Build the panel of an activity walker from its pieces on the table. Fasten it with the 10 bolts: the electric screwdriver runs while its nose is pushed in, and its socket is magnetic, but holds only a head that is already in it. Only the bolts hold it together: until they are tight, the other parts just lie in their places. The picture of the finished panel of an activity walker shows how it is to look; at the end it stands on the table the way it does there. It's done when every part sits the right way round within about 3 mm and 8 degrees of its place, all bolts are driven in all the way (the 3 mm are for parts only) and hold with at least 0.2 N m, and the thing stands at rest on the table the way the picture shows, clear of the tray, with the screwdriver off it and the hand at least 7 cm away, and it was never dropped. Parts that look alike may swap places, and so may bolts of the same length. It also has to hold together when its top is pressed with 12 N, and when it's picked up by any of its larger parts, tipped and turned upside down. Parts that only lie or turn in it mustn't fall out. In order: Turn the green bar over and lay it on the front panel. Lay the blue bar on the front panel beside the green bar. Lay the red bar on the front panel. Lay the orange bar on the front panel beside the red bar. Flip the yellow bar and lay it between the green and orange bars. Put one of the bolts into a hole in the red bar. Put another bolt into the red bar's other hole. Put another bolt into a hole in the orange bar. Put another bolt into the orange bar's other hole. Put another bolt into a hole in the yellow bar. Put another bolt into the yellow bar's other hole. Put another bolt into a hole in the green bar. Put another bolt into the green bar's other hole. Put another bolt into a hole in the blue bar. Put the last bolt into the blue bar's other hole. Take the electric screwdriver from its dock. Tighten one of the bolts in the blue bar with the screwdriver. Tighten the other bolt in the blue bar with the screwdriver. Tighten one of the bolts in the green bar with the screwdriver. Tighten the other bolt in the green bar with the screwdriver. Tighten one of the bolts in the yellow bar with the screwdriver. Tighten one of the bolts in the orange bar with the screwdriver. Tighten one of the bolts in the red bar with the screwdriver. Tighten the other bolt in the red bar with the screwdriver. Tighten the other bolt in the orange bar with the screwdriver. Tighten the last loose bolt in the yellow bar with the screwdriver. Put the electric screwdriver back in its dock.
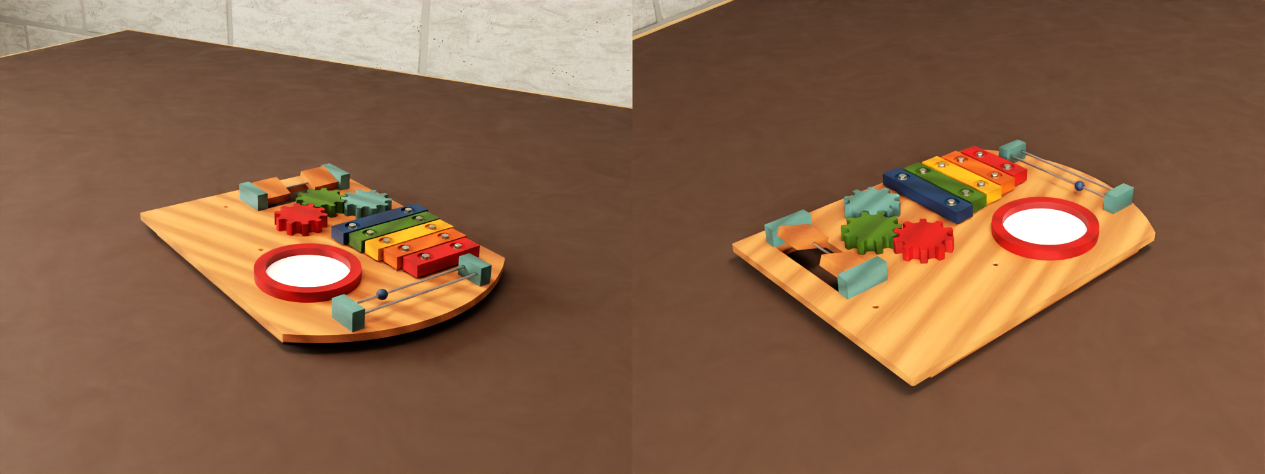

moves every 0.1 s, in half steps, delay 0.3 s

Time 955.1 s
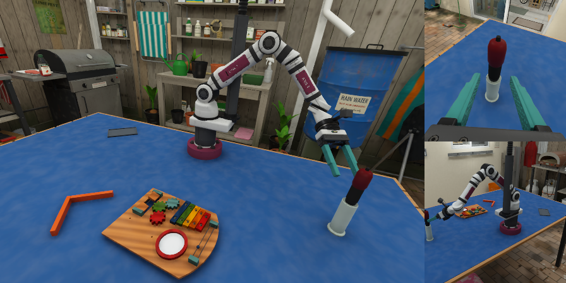C527 R601579359507551415400501492052

hold
hold
hold
hold
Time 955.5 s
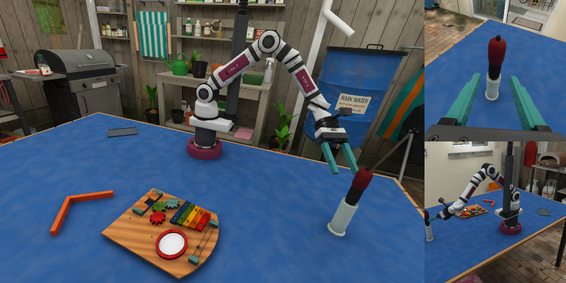C527 R601578361507552415400501493052

hold
hold
hold
hold
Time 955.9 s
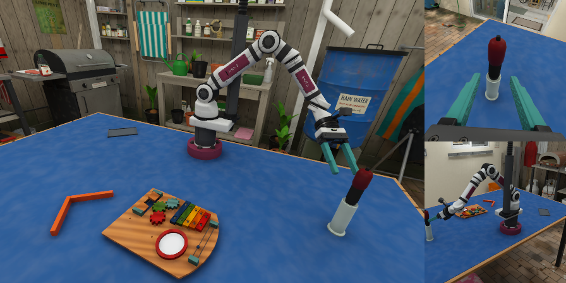C527 R601578361507552415400501493052

hold
hold
hold
hold
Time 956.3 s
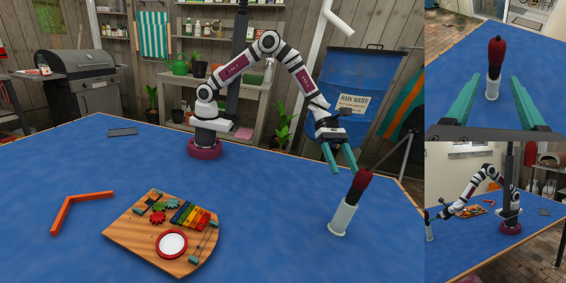C527 R601578360507552415400501493052

done
